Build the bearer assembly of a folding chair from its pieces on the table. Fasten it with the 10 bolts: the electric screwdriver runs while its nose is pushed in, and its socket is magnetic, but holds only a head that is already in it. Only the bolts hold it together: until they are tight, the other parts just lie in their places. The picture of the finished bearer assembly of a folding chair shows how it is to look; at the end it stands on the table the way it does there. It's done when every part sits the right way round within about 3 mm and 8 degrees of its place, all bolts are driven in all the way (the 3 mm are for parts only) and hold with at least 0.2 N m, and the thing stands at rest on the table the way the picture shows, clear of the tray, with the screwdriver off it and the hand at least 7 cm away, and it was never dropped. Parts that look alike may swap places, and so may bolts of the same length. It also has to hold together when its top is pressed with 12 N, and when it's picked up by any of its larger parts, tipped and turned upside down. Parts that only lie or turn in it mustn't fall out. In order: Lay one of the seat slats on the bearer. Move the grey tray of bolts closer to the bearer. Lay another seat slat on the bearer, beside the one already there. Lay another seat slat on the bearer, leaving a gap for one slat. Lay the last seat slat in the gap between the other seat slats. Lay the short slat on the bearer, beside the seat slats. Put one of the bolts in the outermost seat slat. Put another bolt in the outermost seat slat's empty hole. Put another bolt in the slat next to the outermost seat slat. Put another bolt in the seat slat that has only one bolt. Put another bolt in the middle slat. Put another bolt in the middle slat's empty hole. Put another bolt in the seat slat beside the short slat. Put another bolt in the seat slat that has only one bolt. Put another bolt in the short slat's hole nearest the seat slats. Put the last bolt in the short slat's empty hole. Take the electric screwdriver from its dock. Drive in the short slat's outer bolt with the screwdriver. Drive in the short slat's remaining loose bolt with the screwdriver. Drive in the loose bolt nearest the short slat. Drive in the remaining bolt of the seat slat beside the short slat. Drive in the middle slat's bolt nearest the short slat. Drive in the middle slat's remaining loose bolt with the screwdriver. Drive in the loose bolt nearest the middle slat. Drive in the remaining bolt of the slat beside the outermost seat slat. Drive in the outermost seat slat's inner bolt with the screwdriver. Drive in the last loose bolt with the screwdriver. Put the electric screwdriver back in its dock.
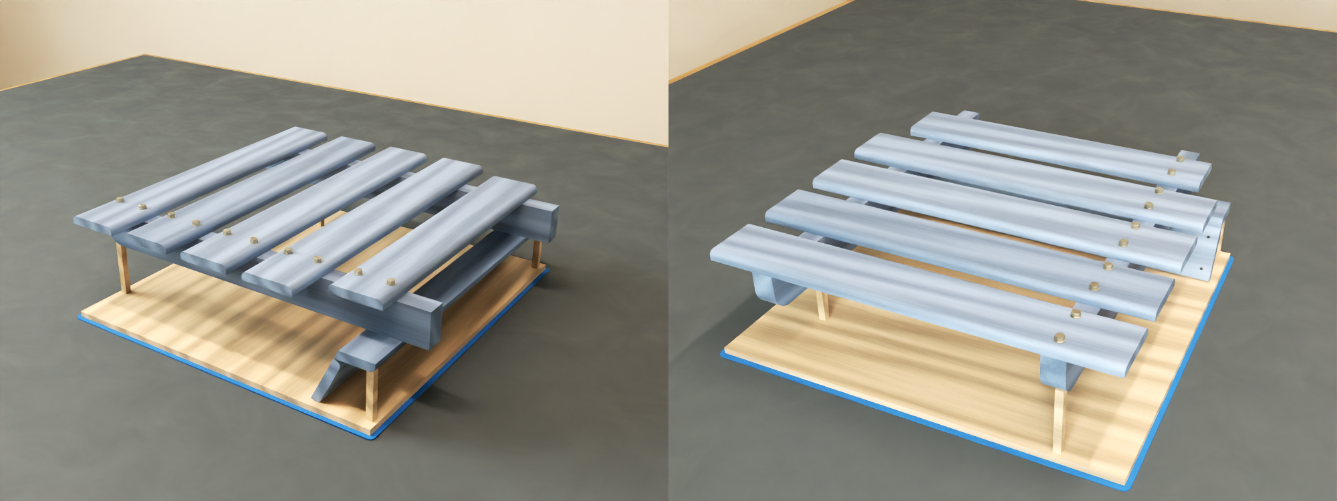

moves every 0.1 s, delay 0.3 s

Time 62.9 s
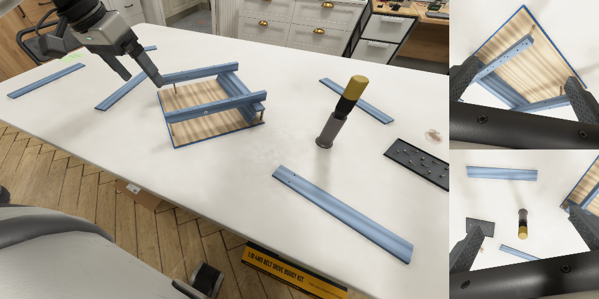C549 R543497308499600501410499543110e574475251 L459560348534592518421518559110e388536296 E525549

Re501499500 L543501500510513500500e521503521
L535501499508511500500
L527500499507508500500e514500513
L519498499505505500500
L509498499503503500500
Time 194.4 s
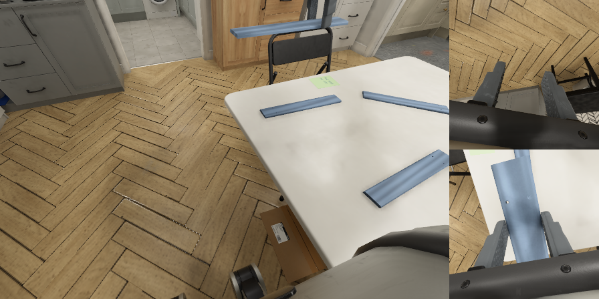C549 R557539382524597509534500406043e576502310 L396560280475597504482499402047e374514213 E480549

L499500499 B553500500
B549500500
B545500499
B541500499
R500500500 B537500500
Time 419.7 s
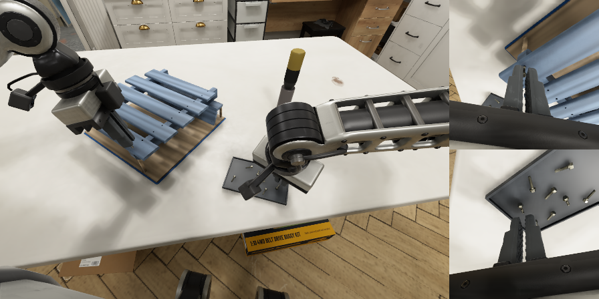C549 R532596307520594526422499563006e591531284 L450575317522598500494501600005e379533277 E511549

hold
R500502500500500500497
hold
hold
hold
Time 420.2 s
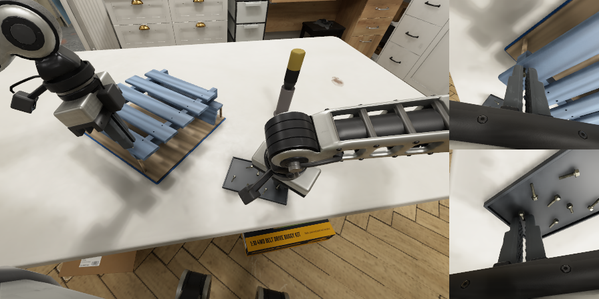C549 R532599307520594526422499563000e591533284 L450575317522598501494501600005e379534277 E511549

hold
R501502499500500500497
hold
hold
hold
hold
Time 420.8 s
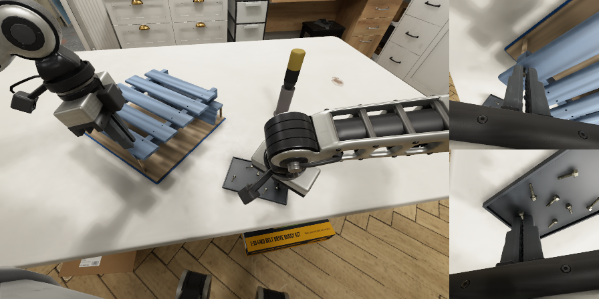C549 R532599307520594527422499563002e591533284 L450575317522598500494501600005e379534277 E511549

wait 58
R500497500498501500500 L500501500
R499489502497502501500 L500503500
R497483505495504504500 L500504500
R493484507491507508500 L500502500
R490488508489508510500 L500500500500500500515
R488492509488509511500 L500500500500500500507
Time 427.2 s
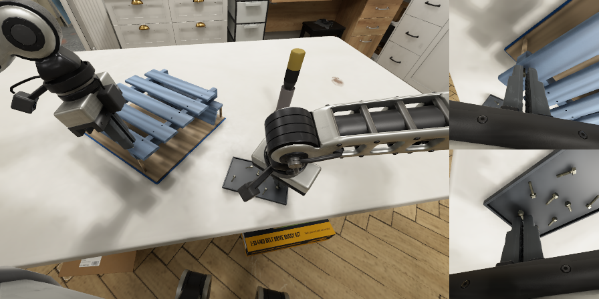C549 R532596307519595524424499564002e592531284 L450576316522598500494501600005e379534276 E511549

R488495510489510512500
R489496510489510513500
R489495509490509513500
R489495510490509513500
R488495511491510513500 L500497500
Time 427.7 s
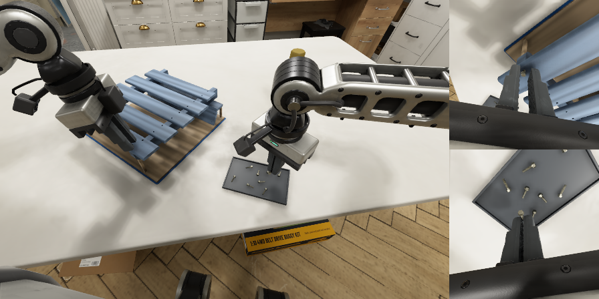C549 R527591312504600504434500575002e592532284 L450576316522598500494501600012e379534276 E511549

R488495511491510514500 L500489500
R488494511492509514500 L500483500
R488494511492509514500 L500482500
R488494511493510515500 L502483501
R488494511493510515500 L506481502
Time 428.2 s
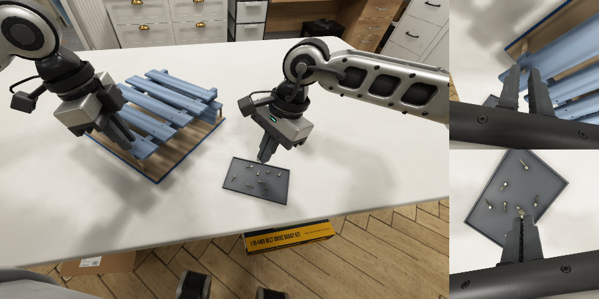C549 R521588317479597488448500586002e592537284 L450574316522598501494501600012e379533277 E511549

R489493512494510515500 L516483505
R488492513494509515500 L532489511e522498534
R489492514495509515500 L544495516
R489493513495510516500 L549498517
R489492513496510516500 L550499517
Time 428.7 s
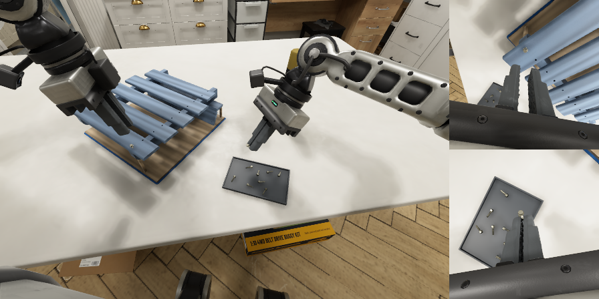C549 R515585323451585482464500593002e592543283 L453565317522598500494501600012e382532282 E511549

R489492513496510516500 L550499518
R489492514497509516500 L549499519
R490493513498509516500 L549498518
R491494512498509514500 L549500518
R494495509499507511500 L547504518
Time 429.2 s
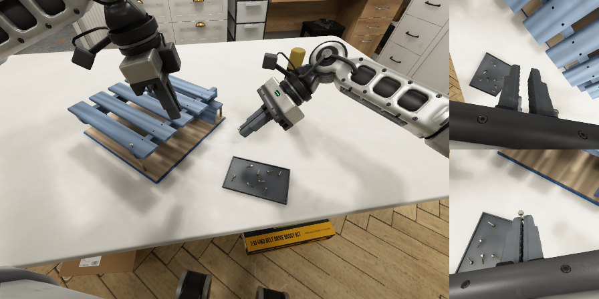C549 R508579331424564487483501599002e592552280 L481562327521598500494501600012e407532306 E511549

R496496506500504507500 L537509515
R498498503 L521515508e517502505
L507515503
L500509501
hold
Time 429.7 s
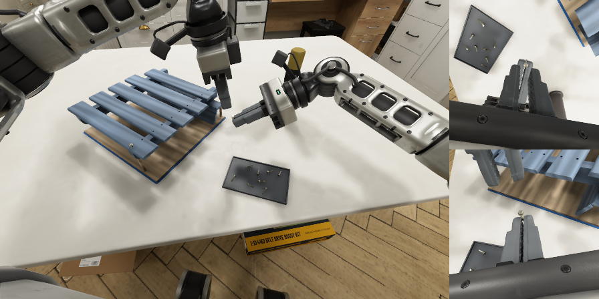C549 R505577336412547495495500600002e591557278 L503565335521598500494501600012e426532314 E511549

hold
hold
L500500500
hold
hold
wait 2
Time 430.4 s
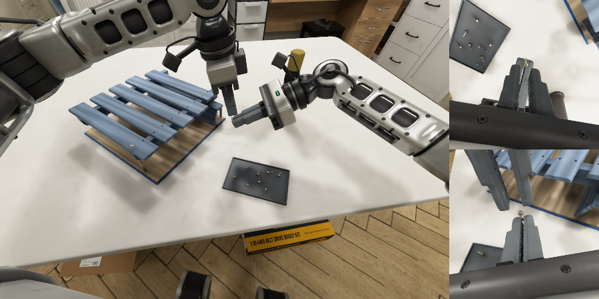C549 R505578336412547495495500600002e591558278 L504569336521598500494501600012e426533314 E511549

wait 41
L500502500
L500507500
L499512500
L499511500
L499508500
L500504500
hold
L500500500500500500488
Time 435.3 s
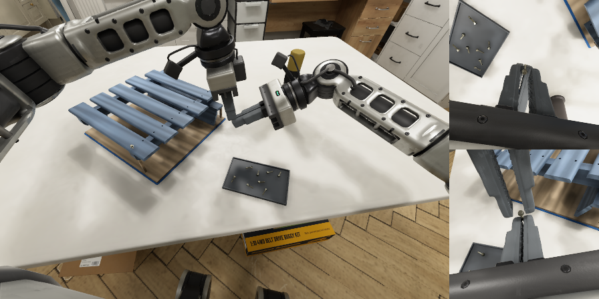C549 R505578336412547495495500600002e591557278 L504573336521598500494501600012e425536314 E511549

hold
hold
hold
hold
hold
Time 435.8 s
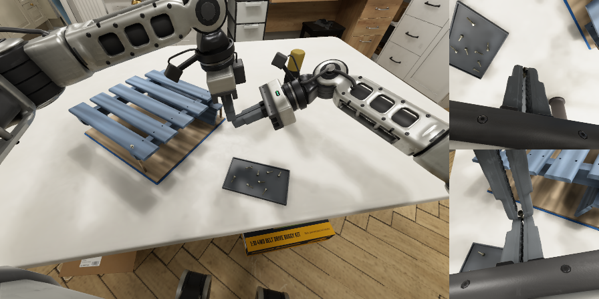C549 R505578336412547495494500600002e591558278 L504574336521598501493501600006e425536314 E511549

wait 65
R500500500499500500515
R500500500499500500506
hold
hold
R505500500 L499495500
R514501500501500499500 L496487499
R520504497501500494500 L484484495
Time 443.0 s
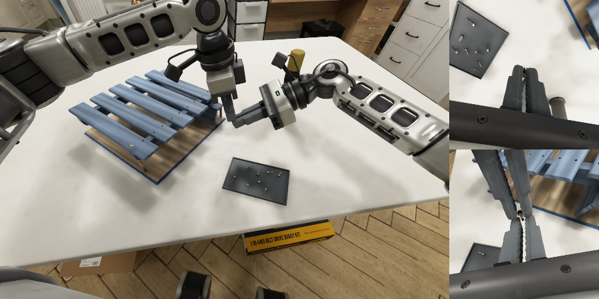C549 R505578336412547495495501600006e591557278 L504574336521598500494501600006e425536314 E511549

R517506493501499488500 L468489489
R511506489501499483500 L456495486
R508507487501499482500 L453499485
R506507487501499481500 L453500485
R506507487501499481500 L454500485
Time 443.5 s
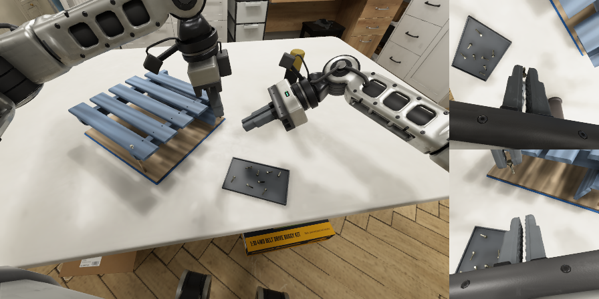C549 R512580334420560495494500600006e596553277 L492568332522598501493500600006e414534310 E511549

R505506487502499482500 L454500486
R506506487502499482500 L454501487
R506506487502499481500 L454502487
R505506487502498481500 L455504487
R506505487501498482500 L465507490500500501500
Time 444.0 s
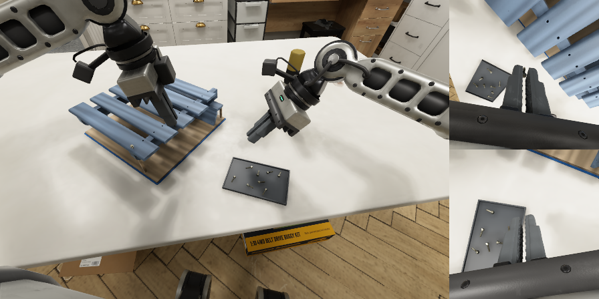C549 R515583327445583496492500600006e597544279 L467568325522598501493501600006e392535295 E511549

R506505487501499482500 L480512495
R507505488502499481500e489481509 L492512499
R507505488502499481500 Le498499497
R507504488502499482500
R506503488503499482500
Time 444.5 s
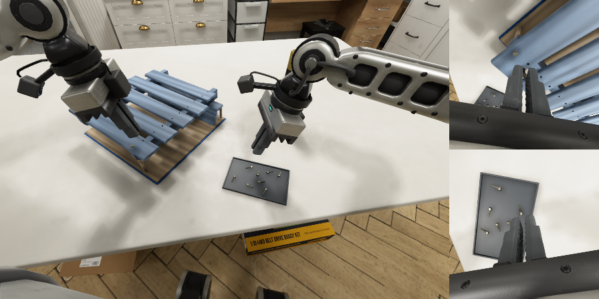C549 R518586320473596497490500600006e594537282 L452572321521598501494501600006e382534282 E511549

R507505487502499482500
R507504488502499482500
R507504488502499482500
R506504488503499482500
R504506490502499485500
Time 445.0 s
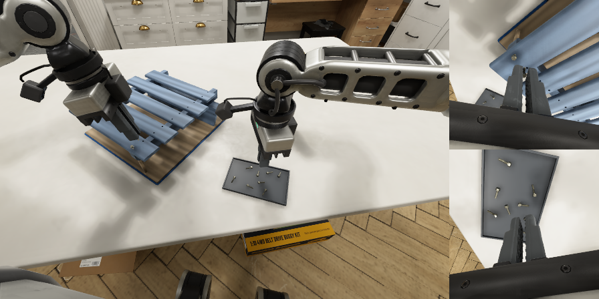C549 R522589314506600501488500599006e586528287 L452573321521598501494501600006e382534281 E511549

R503510493501499489500
R502510496501500494500
hold
hold
hold
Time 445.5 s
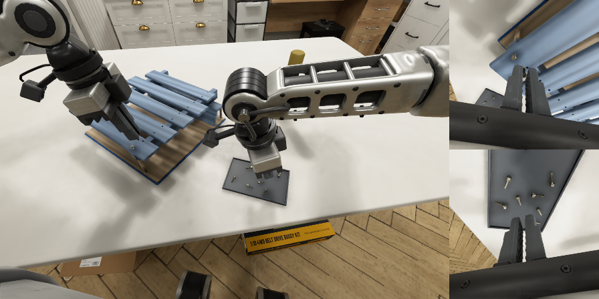C549 R524593309532595505487500599006e576526291 L452573321521598501493501600006e382534281 E511549

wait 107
R500502500 L501501501
R499507500 L503503503
R499512500 L505505504
R499513501 L504505503
R499511501 L502505501
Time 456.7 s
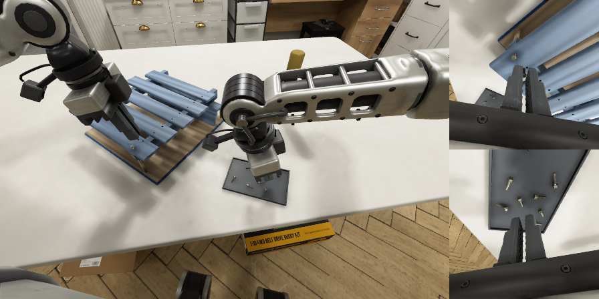C549 R524594308533594505487499599006e575527291 L452573321521598501493501600006e382535282 E511549

R499509500 L500504500
R500507500 L500503500
R500504500
hold
R500502500499500500497
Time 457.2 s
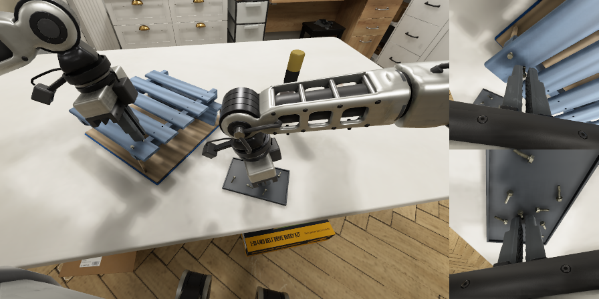C549 R523600309533594505487499599006e574530292 L454575322521598501493501600006e383535283 E511549

hold
hold
hold
hold
R500502500500500500497
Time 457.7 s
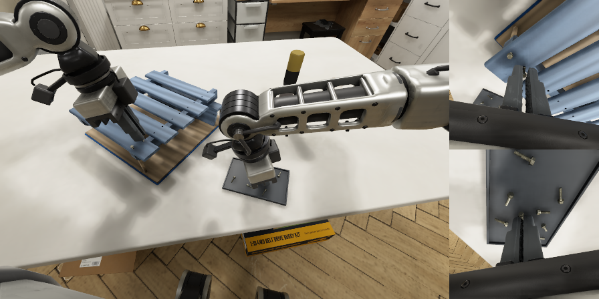C549 R523600309533594504487500599002e574530292 L454575322521598501493500600006e383535283 E511549

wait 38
L500503500
hold
hold
hold
L500503499
L499503500
L499503501
L500503501
L501503501
